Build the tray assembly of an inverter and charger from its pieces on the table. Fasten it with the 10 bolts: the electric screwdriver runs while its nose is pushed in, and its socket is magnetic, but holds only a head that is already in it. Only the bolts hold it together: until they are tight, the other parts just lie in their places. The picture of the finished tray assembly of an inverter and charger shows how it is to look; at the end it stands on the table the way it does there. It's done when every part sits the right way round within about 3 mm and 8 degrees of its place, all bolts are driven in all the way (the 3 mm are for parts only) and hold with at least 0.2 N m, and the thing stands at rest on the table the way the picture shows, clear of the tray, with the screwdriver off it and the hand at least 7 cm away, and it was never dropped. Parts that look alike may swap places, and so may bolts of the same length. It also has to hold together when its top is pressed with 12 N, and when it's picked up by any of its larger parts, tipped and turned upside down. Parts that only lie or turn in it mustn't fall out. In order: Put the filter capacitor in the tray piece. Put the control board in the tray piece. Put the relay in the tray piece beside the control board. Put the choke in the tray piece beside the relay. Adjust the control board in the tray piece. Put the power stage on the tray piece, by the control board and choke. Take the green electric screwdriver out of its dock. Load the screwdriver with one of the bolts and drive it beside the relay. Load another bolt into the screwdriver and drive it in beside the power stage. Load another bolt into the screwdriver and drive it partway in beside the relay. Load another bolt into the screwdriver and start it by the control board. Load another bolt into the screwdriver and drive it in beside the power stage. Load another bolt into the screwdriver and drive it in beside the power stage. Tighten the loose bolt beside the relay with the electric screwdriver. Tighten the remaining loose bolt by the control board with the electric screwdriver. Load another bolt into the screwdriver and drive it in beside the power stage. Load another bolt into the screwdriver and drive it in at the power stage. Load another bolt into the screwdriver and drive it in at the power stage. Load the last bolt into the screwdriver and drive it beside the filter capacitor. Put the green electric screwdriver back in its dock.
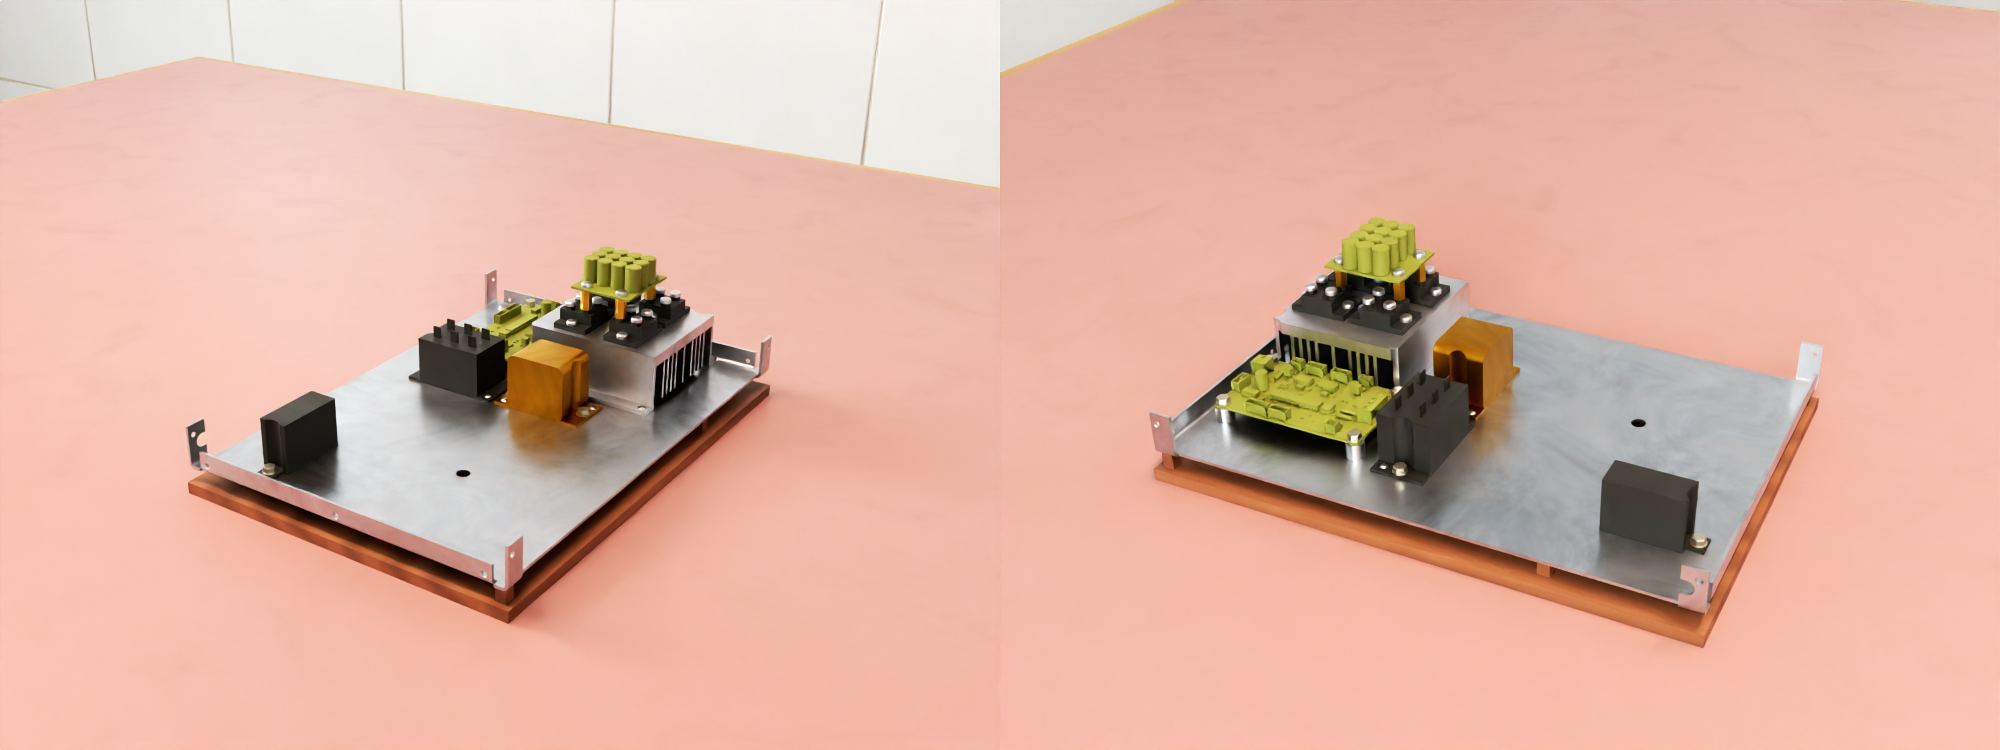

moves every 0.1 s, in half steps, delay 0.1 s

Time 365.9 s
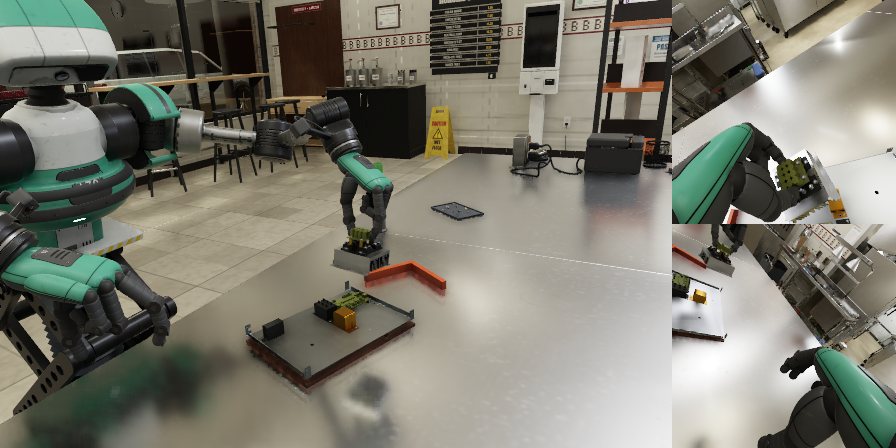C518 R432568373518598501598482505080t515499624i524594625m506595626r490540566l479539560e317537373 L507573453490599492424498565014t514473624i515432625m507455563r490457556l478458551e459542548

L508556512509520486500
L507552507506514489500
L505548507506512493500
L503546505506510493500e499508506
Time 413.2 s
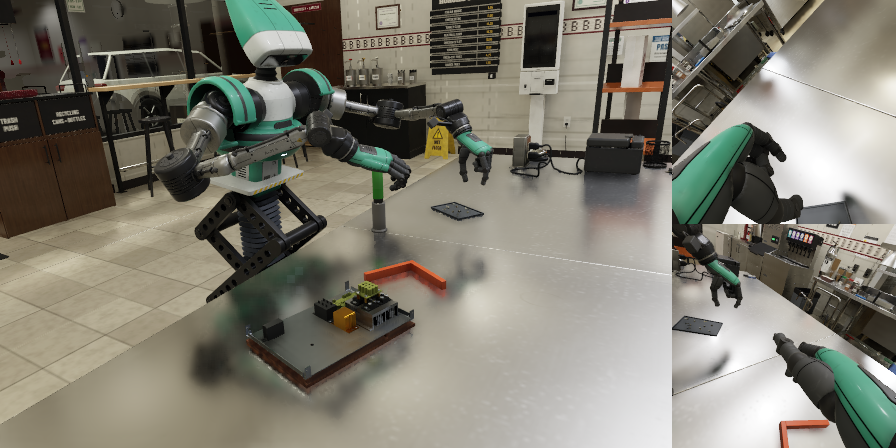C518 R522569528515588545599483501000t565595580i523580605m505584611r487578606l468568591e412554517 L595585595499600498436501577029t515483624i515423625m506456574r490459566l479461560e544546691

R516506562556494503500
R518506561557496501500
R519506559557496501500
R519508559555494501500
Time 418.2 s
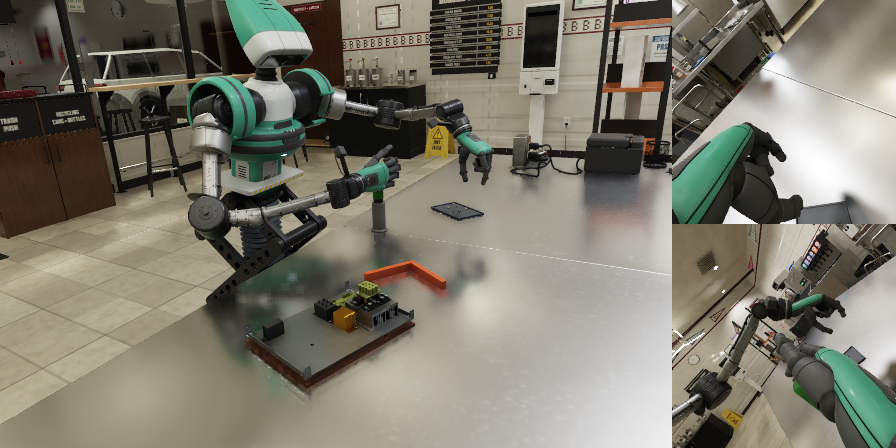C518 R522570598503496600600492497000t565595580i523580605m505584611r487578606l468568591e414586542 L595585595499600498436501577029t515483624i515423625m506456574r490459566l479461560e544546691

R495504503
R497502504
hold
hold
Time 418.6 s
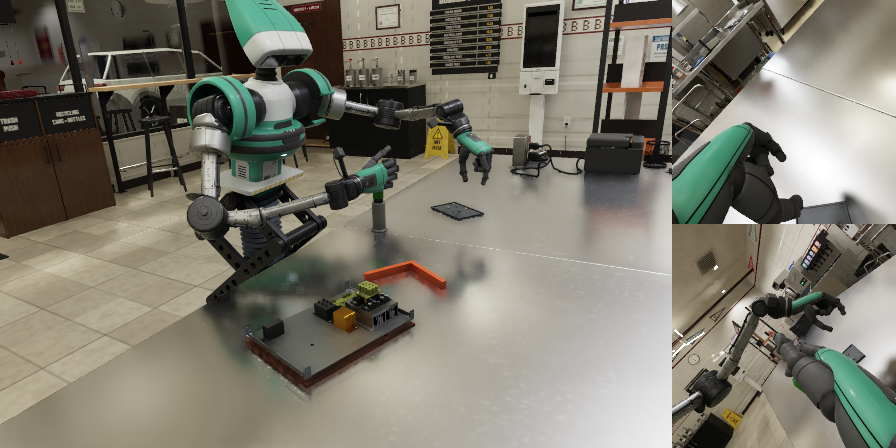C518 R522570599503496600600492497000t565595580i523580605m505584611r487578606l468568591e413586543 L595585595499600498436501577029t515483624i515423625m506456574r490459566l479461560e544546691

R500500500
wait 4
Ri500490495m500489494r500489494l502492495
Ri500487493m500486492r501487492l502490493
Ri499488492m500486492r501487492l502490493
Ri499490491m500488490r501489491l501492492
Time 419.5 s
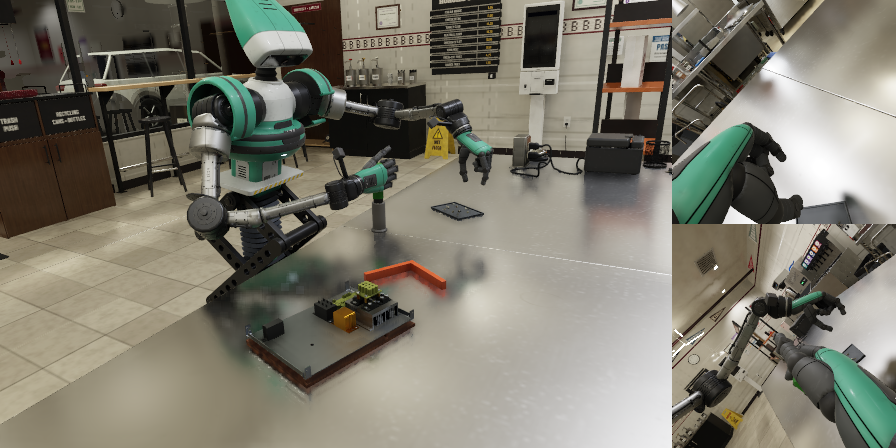C518 R522570599503496600600492497000t565595580i523569599m505572604r488567599l470559585e413586543 L595585595499600498436501577029t515483624i515423625m506456574r490459566l479461560e544546691

Ri500491491m500490490r500490490l501493491
Ri500492490m500491489r500492489l500500501
Ri500493490m500493489r500494489
Ri500494490m500493489r500494489
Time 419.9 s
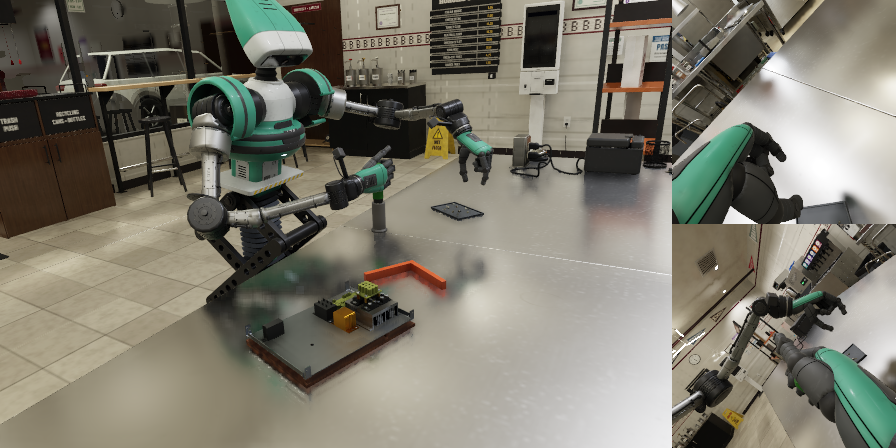C518 R522570599502495600600492497000t565595580i522558587m505559591r488555586l471555581e413587543 L595585596499600498436501577029t515483624i515423625m506456574r490459566l479461560e544546691

Ri500494489m500493488r500494489
Ri500501502m500494488r500500501
Ri500500499m500497495r500500499l500499499
Ri500500499m500500499r500500499
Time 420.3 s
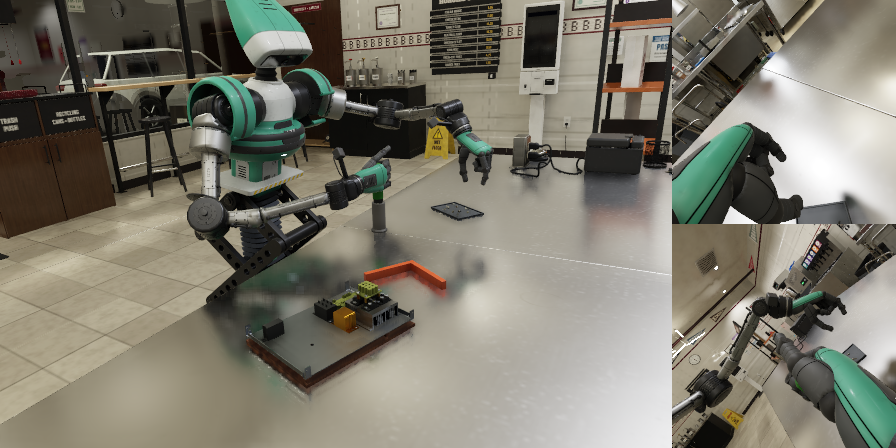C518 R522570599502495600600492497000t565595580i522553582m505551580r488550581l470556583e413587543 L595585596499600498436501577029t515483624i515423625m506456574r490459566l479461560e544546691

Ri500499498m500500499r500499499l500498498
Ri500499498r500499498l500498498
Ri500499497m500499497l500498498
Rr500499497l500498498
Ri500499497l500498498
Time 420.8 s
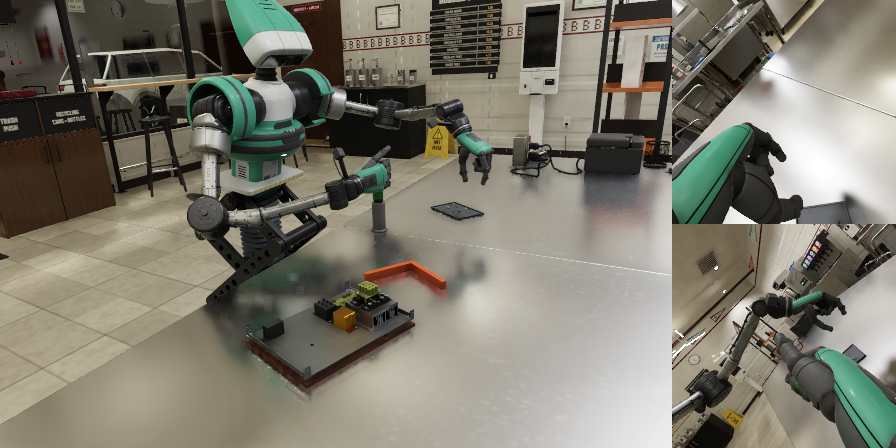C518 R522570599502495600600492497000t565595580i522553580m505551580r488550580l470553580e413586543 L595585595499600498436501577029t515483624i515423625m506456574r490459566l479461560e544546691

Rm500499497r500499497
Ri500499497
Rm500499497r500499497
Ri500499497
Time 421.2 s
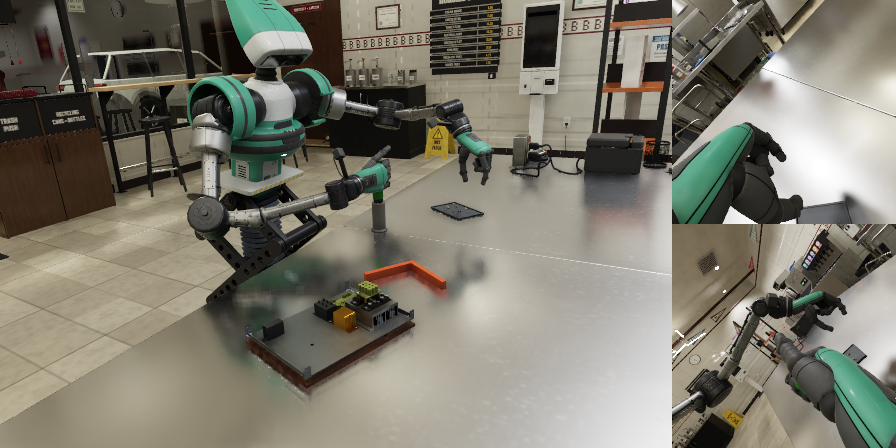C518 R522570599502495600600492497000t565595580i522552580m505551580r488549579l470552580e413587543 L595585595499600498436501577029t515483624i515423625m506456574r490459566l479461560e544546691

Rm500499497r500499497
Ri500499497
hold
Ri500499497m500499497r500499497l500499499
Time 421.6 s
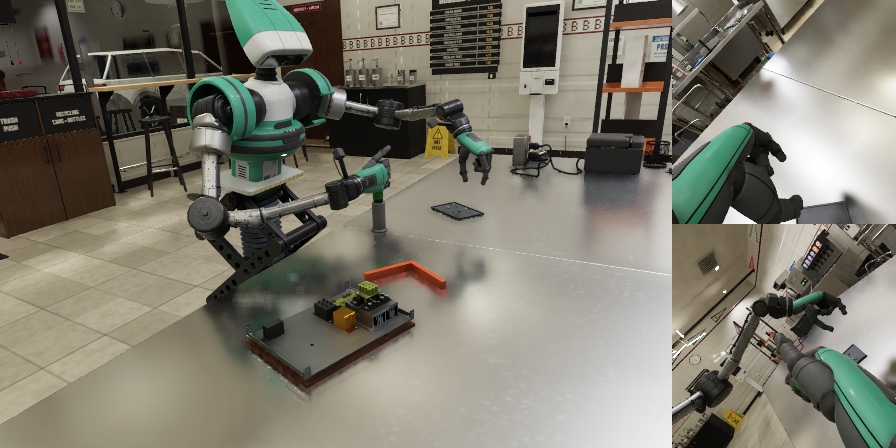C518 R522570599502495600600492497000t565595580i522552579m505550580r488549579l470552579e413587543 L595585595499600498436501577029t515483624i515423625m506456574r490459566l479461560e544546691

hold
hold
Ri500499497m500499496r500499497
hold
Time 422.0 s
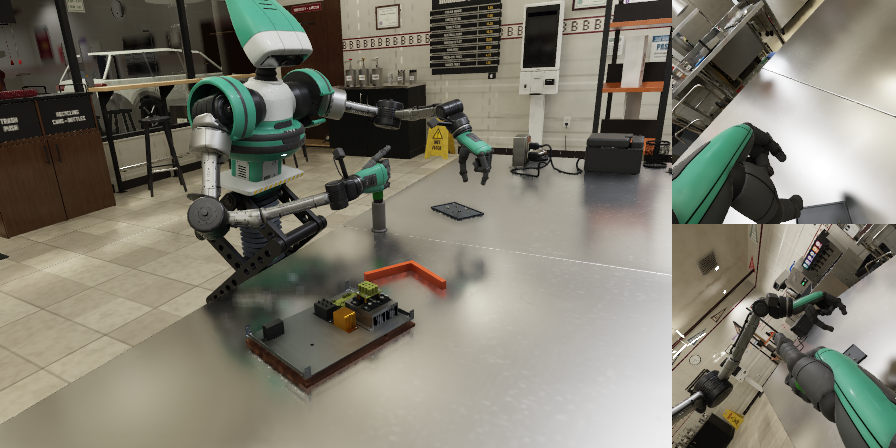C518 R522570599502495600600492497000t565595580i522551579m505550579r488548579l470551579e413587543 L595585595499600498436501577029t515483624i515423625m506456574r490459566l479461560e544546691

hold
Ri500499497r500499497
R499498496
R499494496
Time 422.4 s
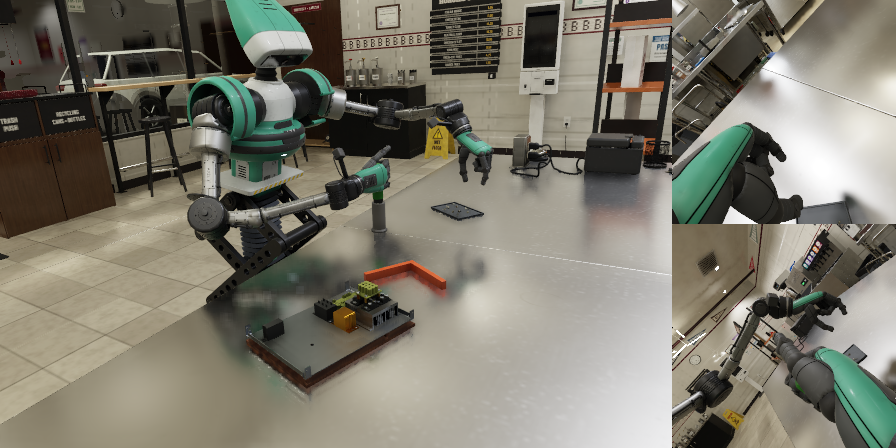C518 R522570599502495600600492497000t565595580i522551579m505549579r488548579l470551579e413587543 L595585595499600498436501577029t515483624i515423625m506456574r490459566l479461560e544546691

R498482498i500499497
R498464498m500499496r500499497l501499499
R498446500
R500434502i500499496r500499497l500499499
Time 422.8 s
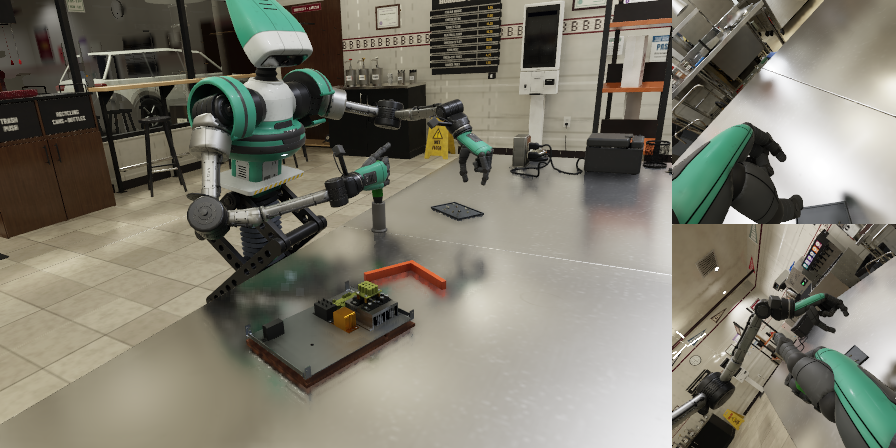C518 R522564599503495600600492497000t566595580i522550579m505548578r488547578l471551579e414585541 L595585595499600498436501577029t515483624i515423625m506456574r490459566l479461560e544546691

R501428504m500499496
R503426505r500499497l500499499e521472467
R505428505
R505432503502500498500i500499496l500499499
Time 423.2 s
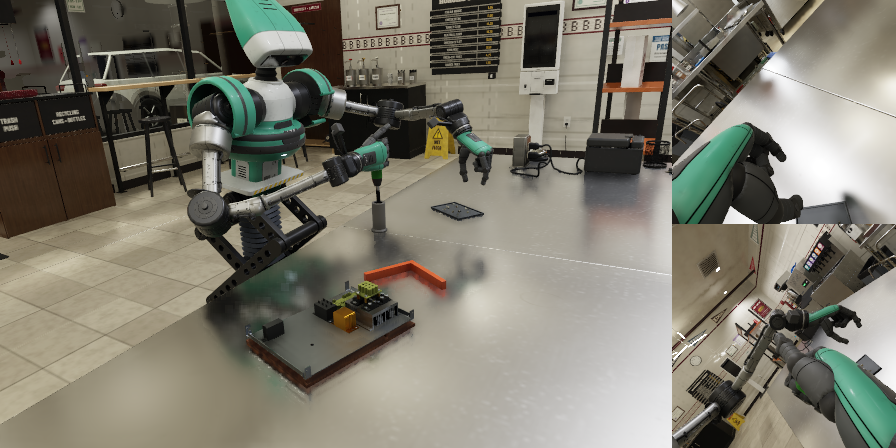C518 R523549600503495600600492497000t566595580i522549578m505547578r488546577l471550578e418580534 L595585595499600498436501577029t515483624i515423625m506456574r490459566l479461560e544546691

R504446503r500499497
R504460501502500498500l500499499
R502476500
Rr500499497
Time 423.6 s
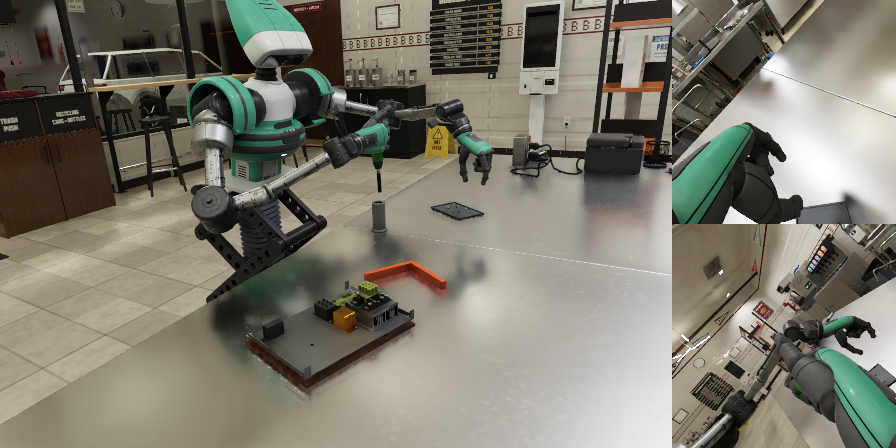C518 R523541600502493600600491497000t566595580i522548578m505547578r488545577l471549577e422578533 L595585595499600498436501577029t515483624i515423625m506456574r490459566l479461560e544546691

Rm500500496l500499499
R498500502500500500500
Rr500499497
Rm500500496l500499499
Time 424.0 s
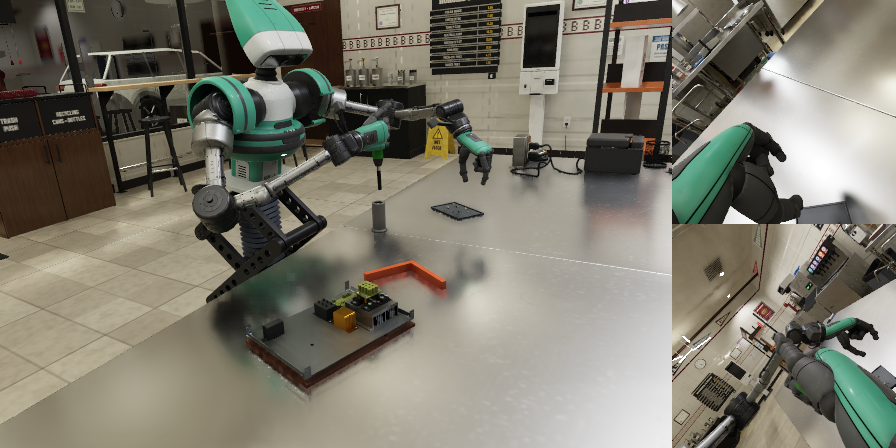C518 R523541600502493600600492497000t566595580i522548578m505547578r488544577l471548577e421578533 L595585595499600498436501577029t515483624i515423625m506456574r490459566l479461560e544546691

R500498500
Rr500499496
Rm500500496l500499499
Ri500499496 B500499500
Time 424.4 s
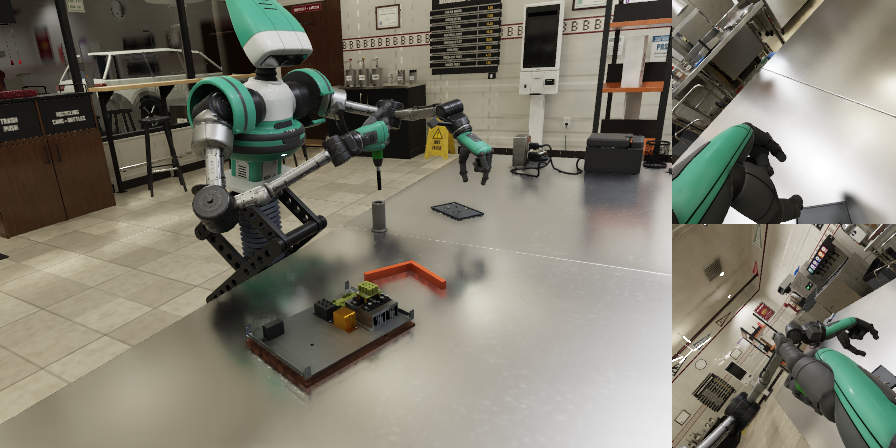C518 R523541600502493600600491497000t566595580i522548578m505546577r488544576l471547577e421578533 L595585595499600498436501577029t515483624i515423625m506456574r490459566l479461560e544546691

B501493501
Rm500500496l500499499 B501486502
B501485502
hold
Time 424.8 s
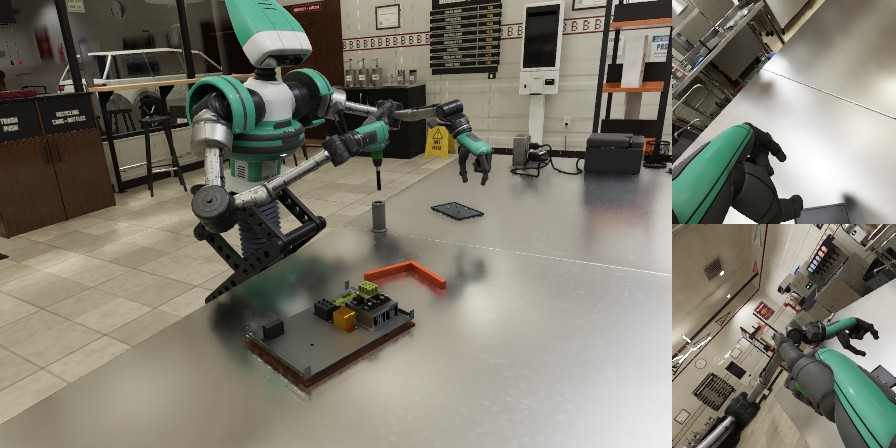C518 R522541598502493600600492498000t566595580i522547578m505546577r488543576l471547576e420578529 L594586593499600498436501577029t515483624i515423625m506456574r490459566l479461560e542546688

Rl500499499
Ri500500496
hold
hold
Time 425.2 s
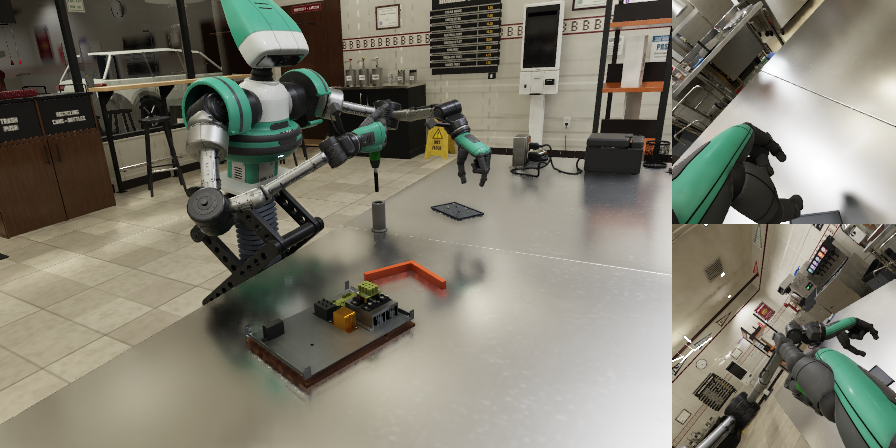C518 R522541597502493600600492498000t566595580i522547578m505546577r488543576l471546576e420578529 L594585593499600498436501577029t515483624i515423625m506456574r490459566l479461560e542546688

hold
hold
Rm500500496l500499499
hold
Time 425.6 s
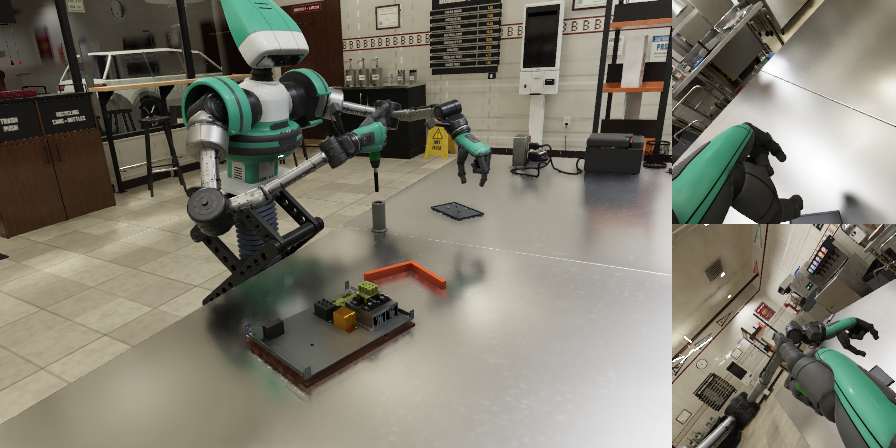C518 R521541596502493600600491498000t566595580i522547578m505546577r488543576l471546576e420578528 L593585592499600498436501577029t515483624i515423625m506456574r490459566l479461560e542546688

hold
Rm500500495l500499498
hold
hold
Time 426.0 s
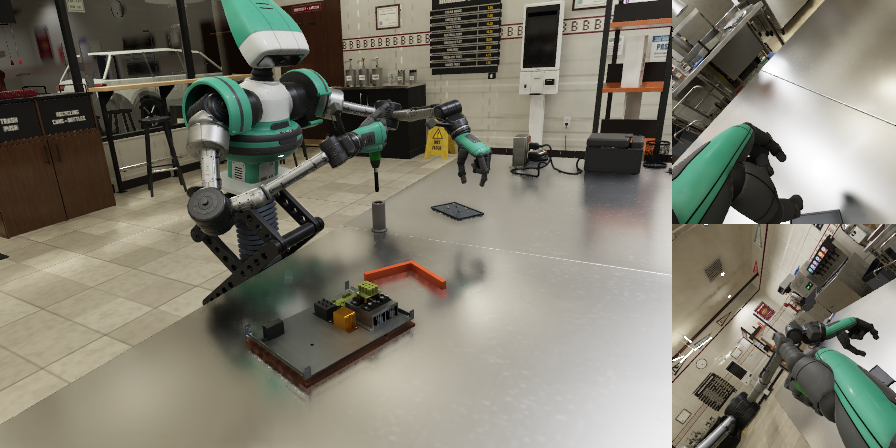C518 R521541596502493600600491498000t566595580i522547578m505545577r488543576l471545575e420578528 L593585592499600498436501577029t515483624i515423625m506456574r490459566l479461560e542546688

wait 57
Lt500501501
Lt500506501i499494501
Lt500515501i499483501
Lt500522500i500478500
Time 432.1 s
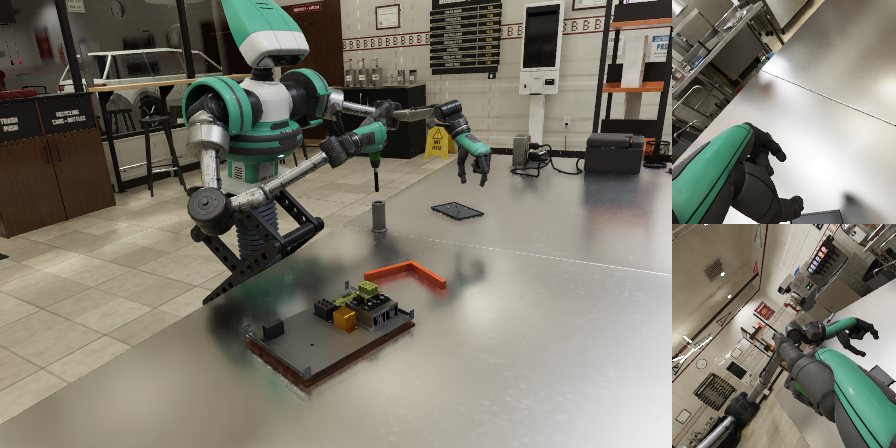C518 R521541596502493600600491498000t566595580i522547578m505545577r488543576l471545575e420578528 L593585592499600498436501577039t515490625i514415626m506456574r490459566l479461560e542546688

Lt500522498i501480497
hold
hold
hold
